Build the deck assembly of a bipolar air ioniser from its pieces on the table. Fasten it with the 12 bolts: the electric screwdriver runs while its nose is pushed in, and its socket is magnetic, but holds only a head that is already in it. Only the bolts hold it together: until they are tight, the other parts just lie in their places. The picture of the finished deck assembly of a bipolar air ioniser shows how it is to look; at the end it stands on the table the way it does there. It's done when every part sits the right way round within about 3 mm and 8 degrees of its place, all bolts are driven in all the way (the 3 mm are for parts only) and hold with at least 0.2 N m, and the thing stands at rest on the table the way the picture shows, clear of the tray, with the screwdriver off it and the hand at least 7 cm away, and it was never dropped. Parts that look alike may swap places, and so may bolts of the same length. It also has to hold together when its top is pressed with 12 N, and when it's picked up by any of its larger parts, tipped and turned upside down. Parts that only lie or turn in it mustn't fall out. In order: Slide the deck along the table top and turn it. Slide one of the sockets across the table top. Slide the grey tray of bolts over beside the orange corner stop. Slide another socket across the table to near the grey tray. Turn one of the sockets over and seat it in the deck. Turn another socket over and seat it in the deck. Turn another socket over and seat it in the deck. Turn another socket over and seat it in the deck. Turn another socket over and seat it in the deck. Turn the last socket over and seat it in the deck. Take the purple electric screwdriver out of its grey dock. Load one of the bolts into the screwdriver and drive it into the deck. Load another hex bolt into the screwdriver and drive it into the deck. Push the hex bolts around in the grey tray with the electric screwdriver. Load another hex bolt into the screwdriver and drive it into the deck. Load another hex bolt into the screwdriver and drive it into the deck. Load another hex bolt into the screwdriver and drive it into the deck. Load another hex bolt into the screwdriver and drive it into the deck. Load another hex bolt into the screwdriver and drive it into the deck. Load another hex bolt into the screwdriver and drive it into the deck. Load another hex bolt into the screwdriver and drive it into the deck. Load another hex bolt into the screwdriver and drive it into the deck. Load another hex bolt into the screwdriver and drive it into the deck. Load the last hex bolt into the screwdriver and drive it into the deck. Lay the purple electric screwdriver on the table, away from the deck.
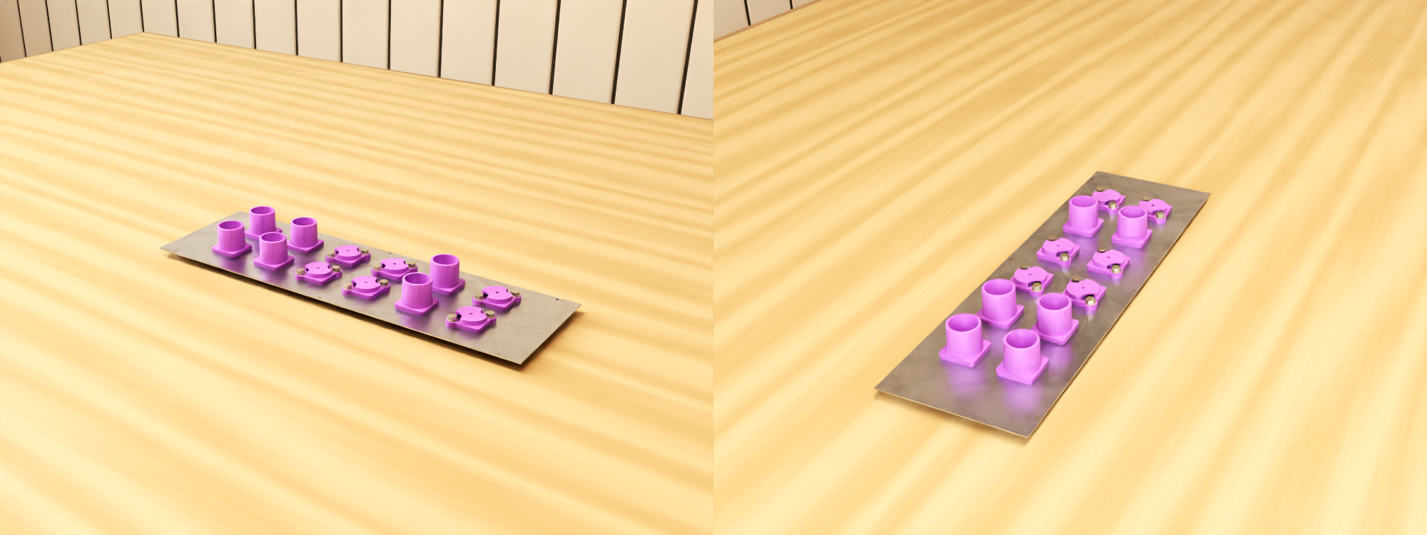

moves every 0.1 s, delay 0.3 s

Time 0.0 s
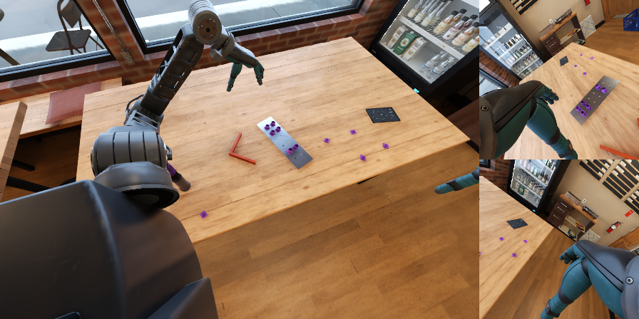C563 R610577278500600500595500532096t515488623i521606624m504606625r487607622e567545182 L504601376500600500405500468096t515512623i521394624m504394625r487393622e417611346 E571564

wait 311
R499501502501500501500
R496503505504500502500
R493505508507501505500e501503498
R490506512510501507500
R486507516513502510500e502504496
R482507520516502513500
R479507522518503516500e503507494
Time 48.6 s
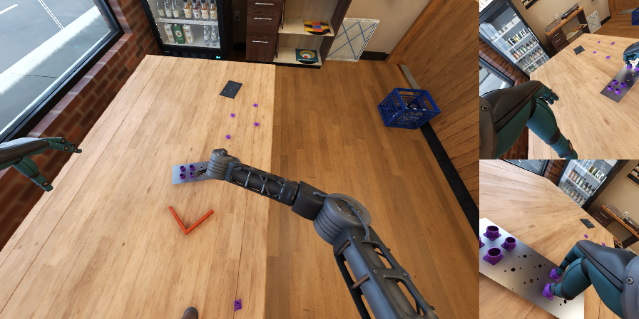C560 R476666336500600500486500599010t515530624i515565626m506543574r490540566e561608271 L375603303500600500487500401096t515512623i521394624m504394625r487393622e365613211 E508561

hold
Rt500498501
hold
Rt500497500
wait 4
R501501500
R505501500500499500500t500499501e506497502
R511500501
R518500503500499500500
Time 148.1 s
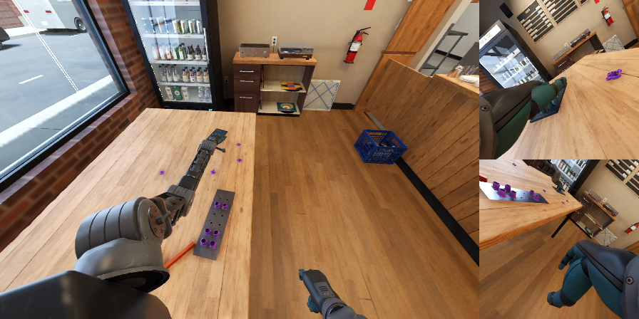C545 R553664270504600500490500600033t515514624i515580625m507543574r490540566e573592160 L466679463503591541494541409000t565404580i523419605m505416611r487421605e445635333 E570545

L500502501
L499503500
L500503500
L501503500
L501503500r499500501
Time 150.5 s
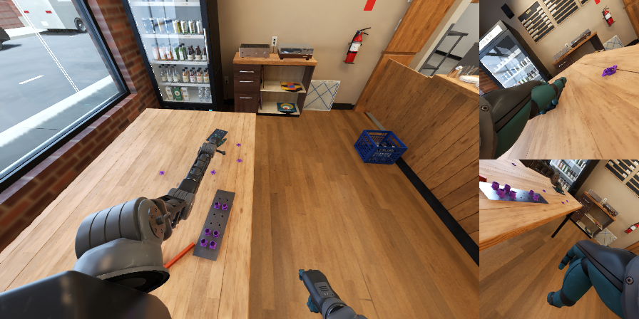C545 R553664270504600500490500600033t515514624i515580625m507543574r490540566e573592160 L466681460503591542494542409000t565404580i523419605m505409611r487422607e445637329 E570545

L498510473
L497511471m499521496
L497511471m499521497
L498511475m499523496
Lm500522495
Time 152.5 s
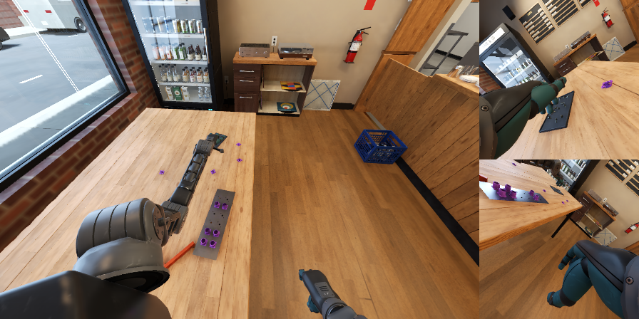C545 R553663270504600500490500600033t515514624i515580625m507543574r490540566e573591160 L465663450503591540494541409000t565404580i523419605m505425609r487422606e439642322 E570545

hold
hold
hold
hold
hold
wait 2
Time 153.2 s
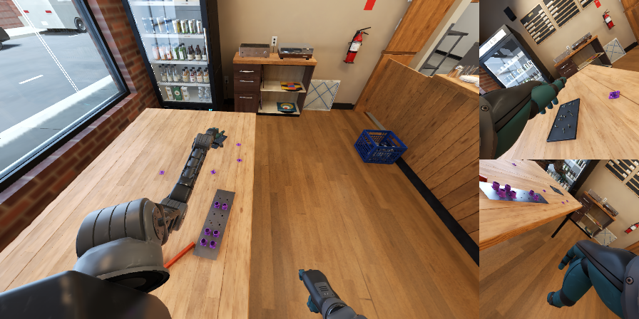C545 R553663270504600500490500600033t515514624i515580625m507543574r490540566e573591160 L465659451503591540494540409000t565404580i523419605m505416611r487422606e439641323 E570545

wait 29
Lt508511507i499497507m500505499r500501500
Lt511540526i497489516m500516494r500509497
Lt492571540i494480517m501533477r502527484
Lt452588536i494483510m501531471r503532471
Lt444568517i496493502m502519477r501524469
Lt459538501i498497499m501506489r501511478
Lt483515497i499497499m500502494r501503492
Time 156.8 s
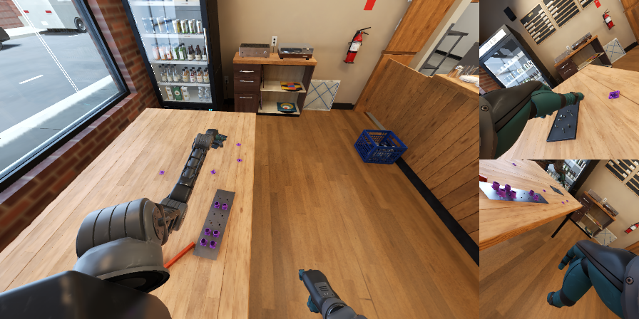C545 R553663270504600500490500600033t515514624i515580625m507543574r490540566e573592160 L465659451503591540494540409036t558474622i517398624m505449589r488449589e439641323 E570545

Lt493505498m500502495r501501496
hold
Lr500501498
L496503503498502501500
L488507508493507502500
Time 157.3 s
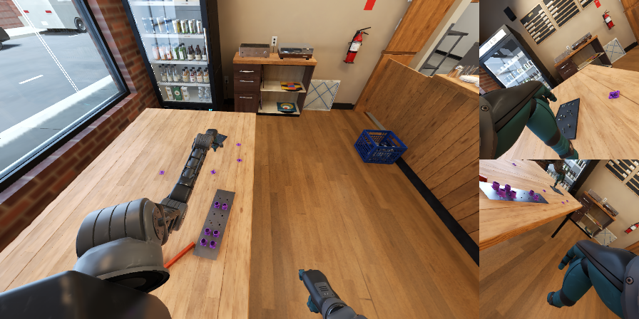C545 R553663270504600500490500600033t515514624i515580625m507543574r490540566e573592160 L465659451503591540494540409072t515512623i515394624m506456575r490459567e439641323 E570545

L482510513489512503500t500485502i500516502
L481510515488513503500t500482498i500517500
L484510513489512503500t500484495i500514496
L487509510490510502500t500488487i500513483
L489508508492508502500t501490485i501511484
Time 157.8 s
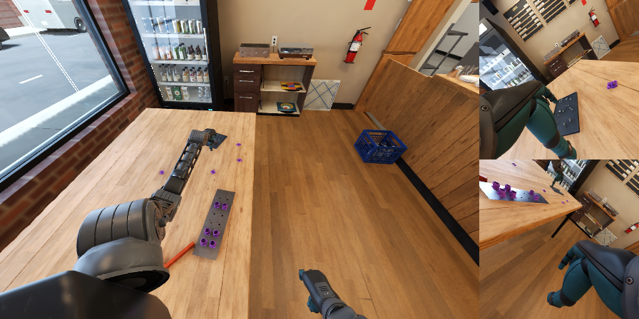C545 R553664270504600500490500600033t515514624i515580625m507543574r490540566e573591160 L459663455504596527479527406052t515499624i515408625m506456575r490460566e431633332 E570545

L491506507494507502500t501488489i501509489
L493505505495506501500t501488494i501510497
L493505505495505501500t501491498i501512500
L493505505495504501500t500498499i500501499
L493504505496504501500t501495498i501504497m500500498r500500498
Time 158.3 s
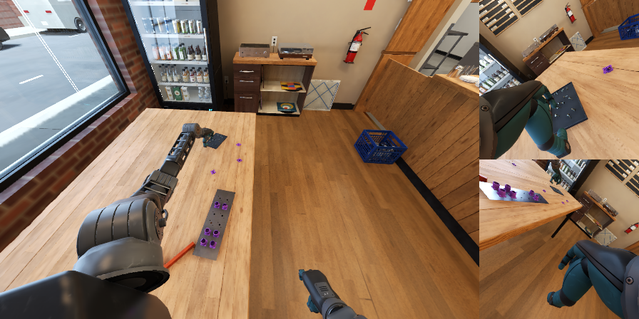C545 R553664270504600500490500600033t515514624i515580625m507543574r490540566e573592160 L453668459503599512464513407023t516479607i516427608m506456575r490460566e430622342 E570545

L494504505496505502500t501488496i502510495m500500497r500500497
L494504505495505502500t502483494i503516493m500500497r500500497
L495503504496504501500t501485495i502513495m500500497r500500497
L497501502t501491498i501507499m500500497r500500497
Lt499511505i498490506m500500502r500500503
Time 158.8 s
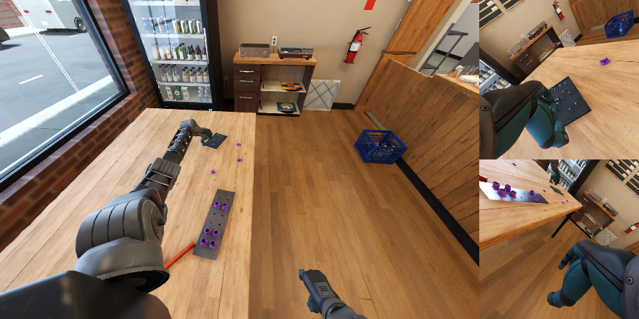C545 R553664270504600500490500600033t515514624i515580625m507543574r490540566e573591160 L450670461501600503456503410001t518465602i519442603m506456572r490460563e435611350 E570545

Lt499512505i498490506m500500502
Lm500500502r500500504
Lt500507502i499493502m500500502
Lt499516504i498484502
Lt498517511i497477515m500500502
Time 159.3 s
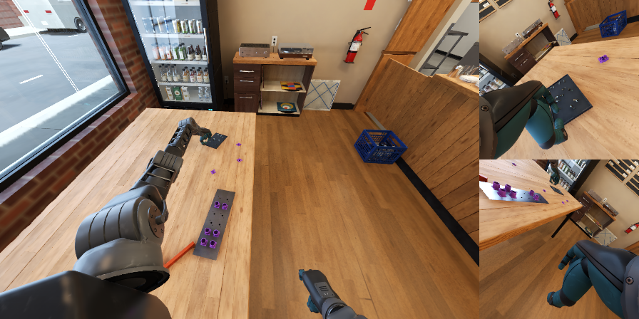C545 R553663270504600500490500600033t515514624i515580625m507543574r490540566e573591160 L449671461501600502454502411008t517470606i518437607m506457572r490460565e436609352 E570545

Lt498519515i498481515
hold
hold
Li500500501
Lt500501501
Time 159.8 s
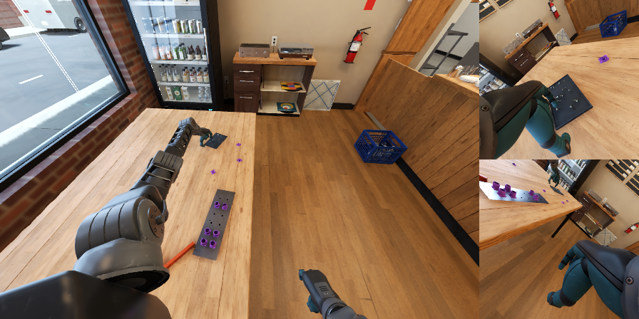C545 R553663270504600500490500600033t515514624i515580625m507543574r490540566e573592160 L449671461501600502454502411045t515493622i515411623m506457574r490460566e436609352 E570545

hold
Lt500501500
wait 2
Lt500496496i500507490
Lt501490488i501512483
Lt501489485i502510486
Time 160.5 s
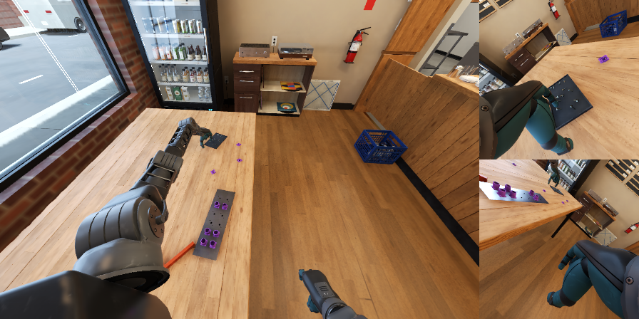C545 R553663270504600500490500600033t515514624i515580625m507543574r490540566e573592160 L449671461501600502454502411046t515495623i515411624m506457574r490460566e436609352 E570545

Lt501490488i502509494
Lt501490494i501510499
Lt501488498
Li500505499
Lt499501500
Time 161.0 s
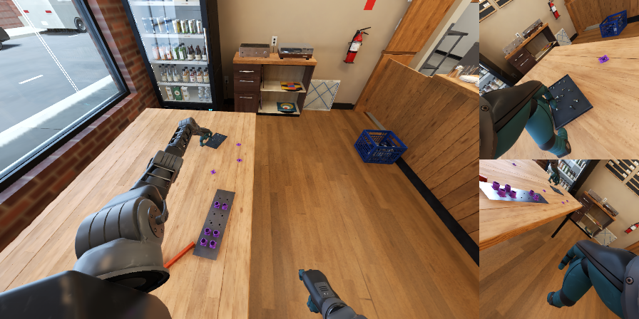C545 R553663270504600500490500600033t515514624i515580625m507543574r490540566e573592160 L449671461501600502454502411023t517480607i517429608m506457574r490460566e436609352 E570545

Lt500500498i501507497m500500498r500499498
Lt501492496i503514494m500500497r500500497
Lt502484494i503517492m500500497r500500497
Li502510496m500500497r500500497
Lt500505503i498489506m500500502r500500503
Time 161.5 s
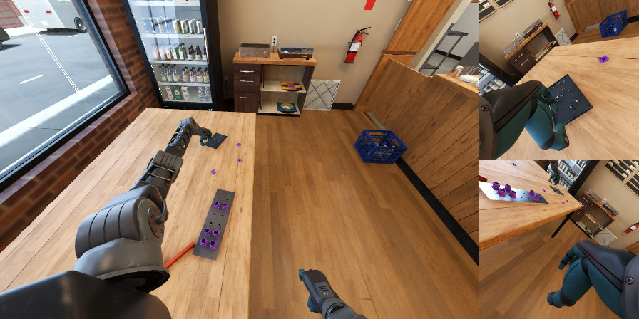C545 R553663270504600500490500600033t515514624i515580625m507543574r490540566e573592160 L449671461501600502454502411008t517471605i519440605m506457572r490459564e436609352 E570545

Lm500500502
Lm500500502
Lm500500502
hold
hold
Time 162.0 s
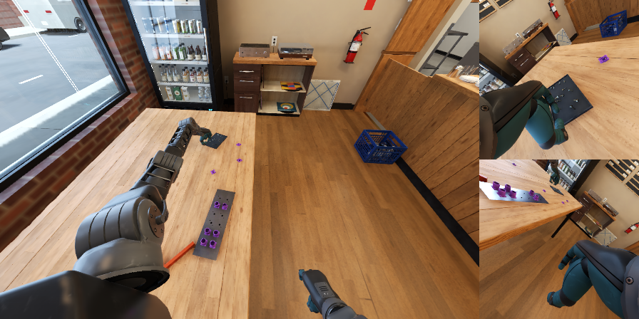C545 R553663270504600500490500600033t515514624i515580625m507543574r490540566e573592160 L449671461501600502454502411008t518470606i518436608m506457572r490460566e436609352 E570545

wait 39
L501501500
L506506498
L510511496
L508513496
L504511498
L501506500
hold
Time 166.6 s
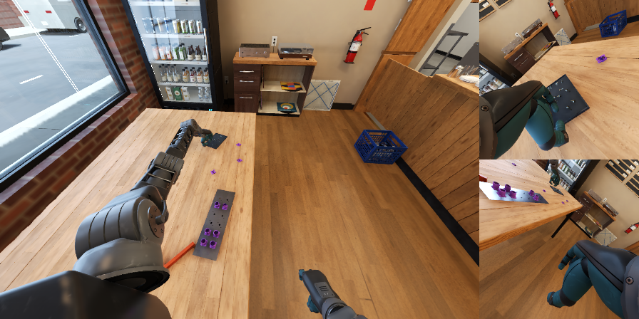C545 R553664270504600500490500600033t515514624i515580625m507543574r490540566e573592160 L452674460501600502454502411009t518470606i518435608m506457574r490460566e437611351 E570545

hold
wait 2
L500500500
L500502500
L500503500
L500503500500499500500
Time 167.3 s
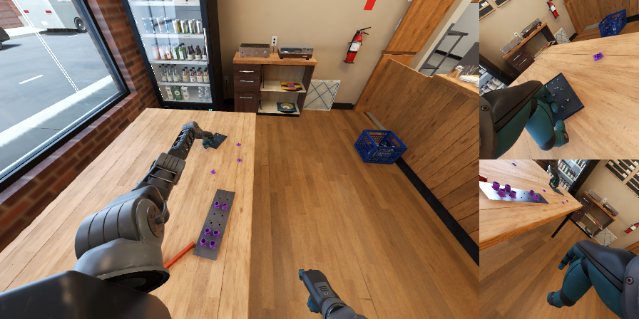C545 R553663270504600500490500600033t515514624i515580625m507543574r490540566e573592160 L452676460501600502454502411009t518470606i518435608m506457574r490460566e438611351 E570545

L500502500
L500503499
L500503500
L500503500
L500502500
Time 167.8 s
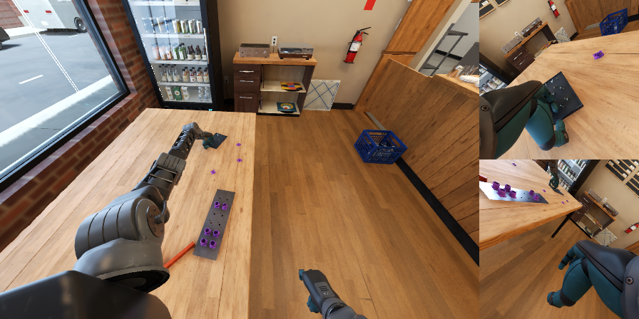C545 R553664270504600500490500600033t515514624i515580625m507543574r490540566e573592160 L452677460501600502455502411009t518470606i518435608m506457574r490460566e438611351 E570545

L500503499
L500504499
L500500499
hold
Li499499501
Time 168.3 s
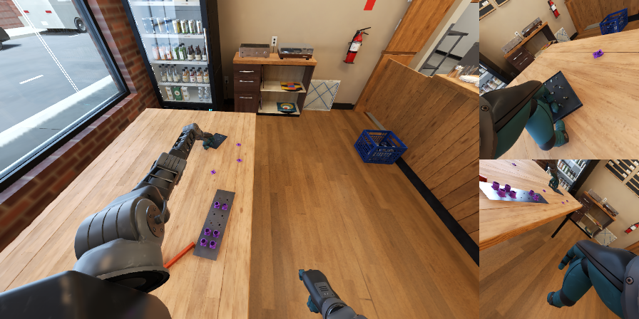C545 R553664270504600500490500600033t515514624i515580625m507543574r490540566e573592160 L452678460501600502455502411009t518470606i518436607m506457574r490460566e439611351 E570545

hold
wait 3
L500503500
L499506500
L499506499
hold
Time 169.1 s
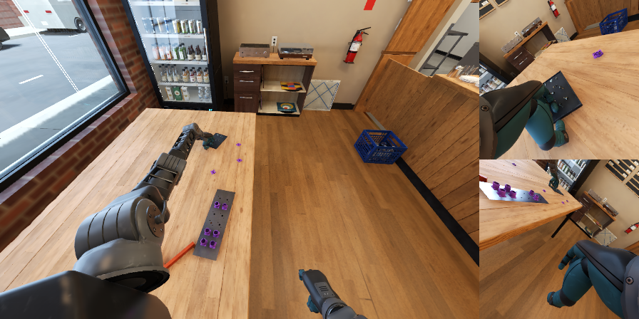C545 R553663270504600500490500600033t515514624i515580625m507543574r490540566e573592160 L452678460501600502455502411009t518470606i518437607m506457574r490460566e439611351 E570545

Li499497503
Lt499498501i499499503
L500506497t500495500i500503502
hold
L499506496t500496500i500504501
Lt500502500i500504501
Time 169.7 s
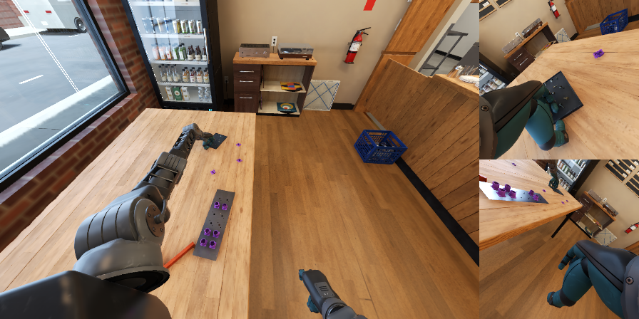C545 R553664270504600500490500600033t515514624i515580625m507543574r490540566e573592160 L452678461501600503455503411007t517469607i518438607m506457574r490460566e439610352 E570545

hold
Li500503502
Li500504501
hold
Li500504501
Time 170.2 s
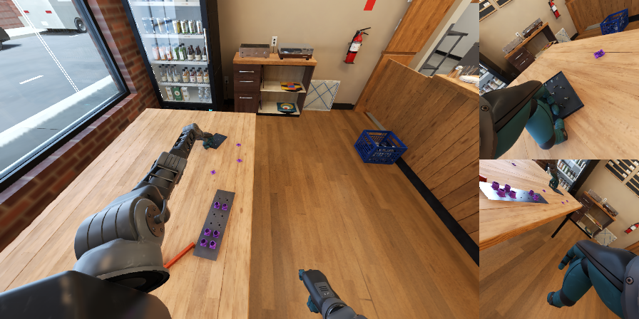C545 R553663270504600500490500600033t515514624i515580625m507543574r490540566e573592160 L452678461501600503455503411004t518469606i519443607m506457574r490460566e439610351 E570545

Li500504501
Lt500498499i500500501
Lt501490496i501506496m500500498r500500498e509502500
Lt502484492i503511492m500500497r500500497e513503500
L501503496t502483491i503513491m500500497r500500497e513503500
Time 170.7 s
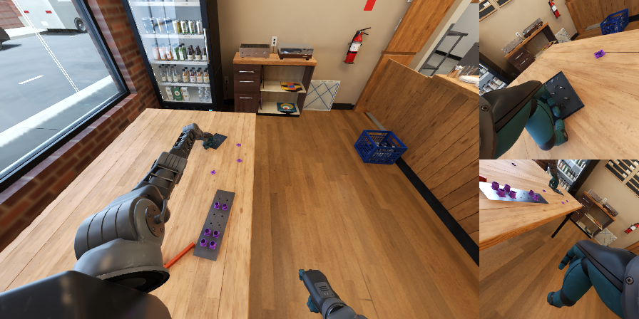C545 R553663270504600500490500600033t515514624i515580625m507543574r490540566e573592160 L452678461501600503455503411002t518469606i519448607m506457574r490460566e439610351 E570545

L501502497i503513492m500500497r500500497e511503501
Lt502484491i503515491m500500497r500500497e511501501
Lt502484490m500500497r500500497e511501502
Lm500500497r500499497e511499502
Lm500500497r500499497e511498502
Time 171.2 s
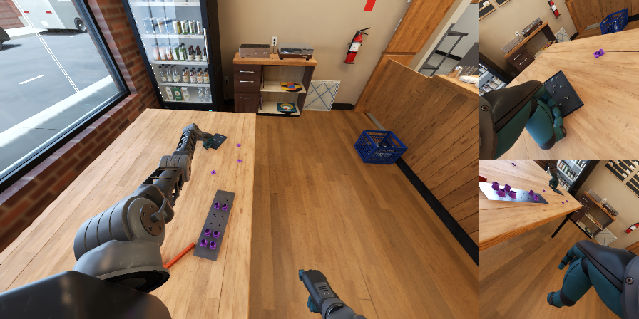C545 R553664270504600500490500600033t515514624i515580625m507543574r490540566e573592160 L452679460501600502455502411000t518463605i519449606m507457570r490460562e446611352 E570545

Lm500500497r500499497e510497503
Li503515489m500500497r500499498e509497503
Lm500499498e509496503
Lr500499499e509495504
Lm500499499r500499499e508494504
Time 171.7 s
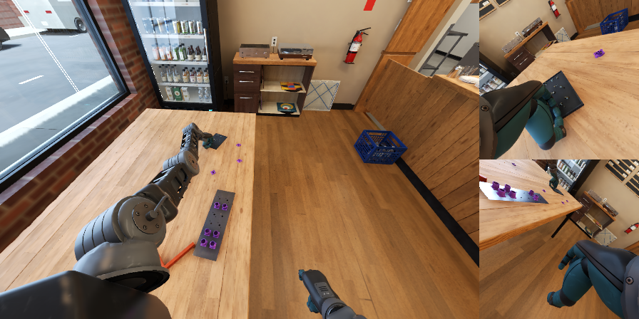C545 R553664270504600500490500600033t515514624i515580625m507543574r490540566e573592160 L452679460501600502455502411000t518463606i520449606m507457564r490458557e451610353 E570545

Lm500499499e507494504
L500504494499501500500
L499503490498501501500e515505498
L497503487
L496504486t502485490
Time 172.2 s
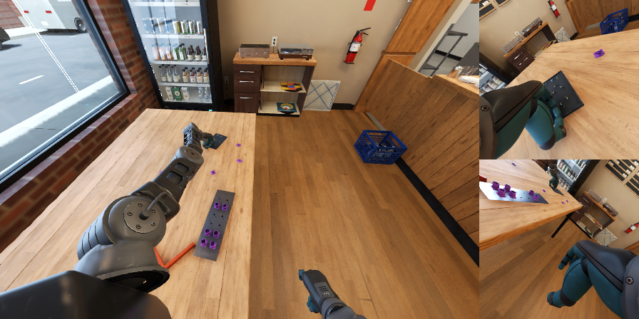C545 R553664270504600500490500600033t515514624i515580625m507543574r490540566e573592160 L452679460501600502455502411000t518463606i520449607m507455563r490457556e455607354 E570545

L495505485500499500500
L493505484t502486491i504517487
L491505481
L489505479499499501500t501487492e517508493
L488505478
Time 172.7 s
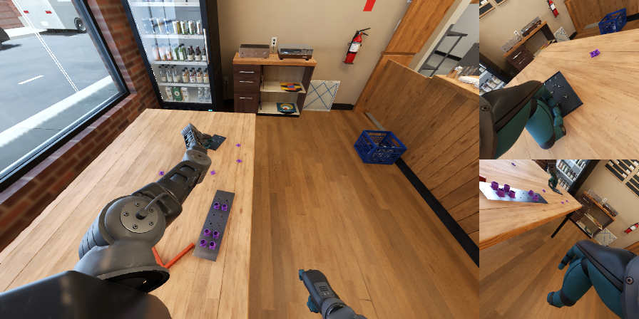C545 R553664270504600500490500600033t515514624i515580625m507543574r490540566e573592160 L450678456501600501456502410000t518461605i519447608m507455563r490457556e464611351 E570545

L488505477499498501500i504518486
L488505476499498500500t501488493
L488505474499498500500
L487505472499498501500
L486505470499498501500e515508490
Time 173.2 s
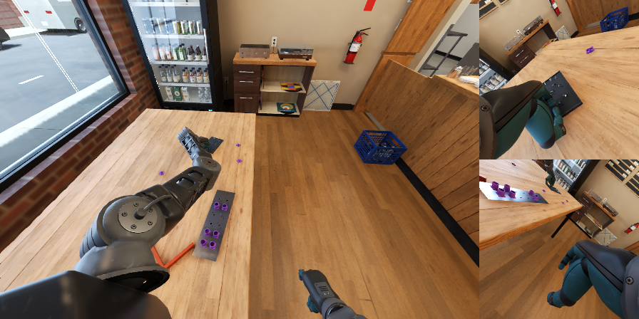C545 R553664270504600500490500600033t515514624i515580625m507543574r490540566e573592160 L446678447500600501458501409000t519461605i519447608m507455563r490457556e472615347 E570545

L485505469499497500500i504518485
L485505469499497500500
L485506468499497500500
L485506466499497500500
L486505466499496500500i504519485
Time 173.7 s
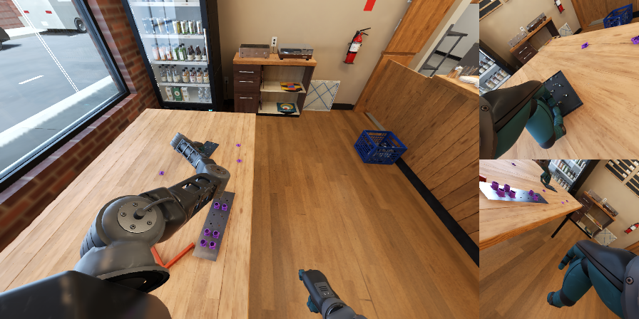C545 R553664270504600500490500600033t515514624i515580625m507543574r490540566e573592160 L439678434501600501462501407000t519461605i519447608m507455563r490457556e480619341 E570545

L487506466499496500500e511505490
L487506466499497500500
L487506466499497501500t500488494
L488507465498496501500
L488507465498496500500
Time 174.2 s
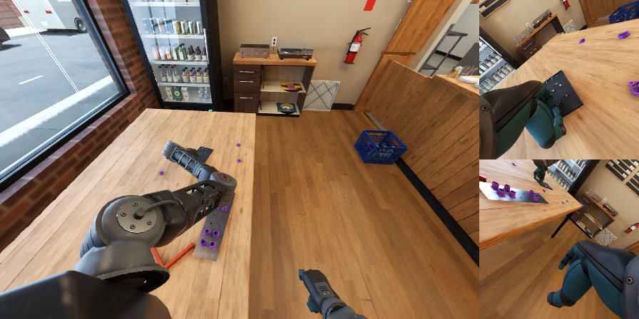C545 R553664270504600500490500600033t515514624i515580625m507543574r490540566e573592160 L433678420501600502468502405000t518461605i519447608m507455563r490457556e486622335 E570545

L488507464499496500500e508504491
L489508464499496500500t501489494
L490507463499496500500i504519484
L491507462498496500500
L491507462498496500500e508503490
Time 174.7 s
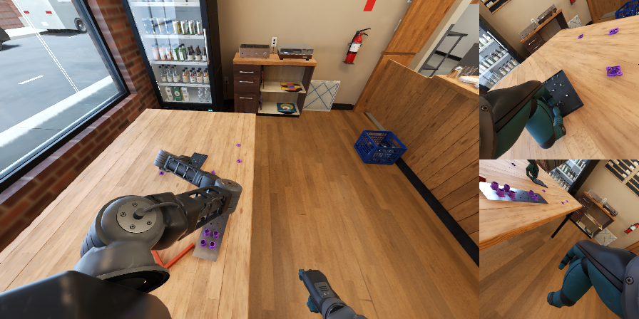C545 R553664270504600500490500600033t515514624i515580625m507543574r490540566e573592160 L427678405500600502475502403000t518461605i519447608m507455563r490457556e491624330 E570545

L492507462499496500500
L492507462499496500500
L493506463498496500500
L494507463498496500500e507501491
L494507463499495500500
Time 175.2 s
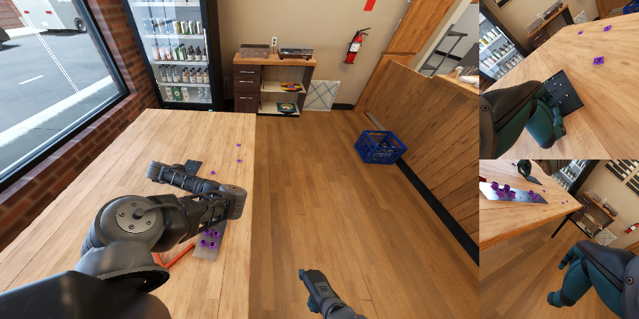C545 R553663270504600500490500600033t515514624i515580625m507543574r490540566e573592160 L423678389500600502482502402000t518461605i519447607m507455563r490457556e495626324 E570545

L495507463499496500500
L495507463498496500500
L495506462498496500500e506496498
L495505462499496500500t500489495
L496505462499496500500i504519484e505499496
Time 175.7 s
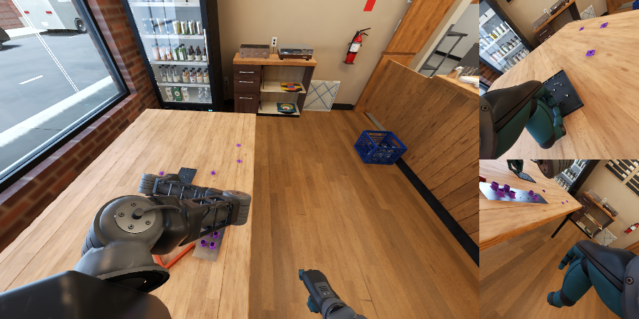C545 R553664270504600500490500600033t515514624i515580625m507543574r490540566e573592160 L420678373500600502490502401000t518461605i519447607m507455563r490457556e499626320 E570545

L496505462498496500500
L497505463499496500500t501489495
L498505463499496500500
L499505462499496500500e503501493
L499506464499497500500
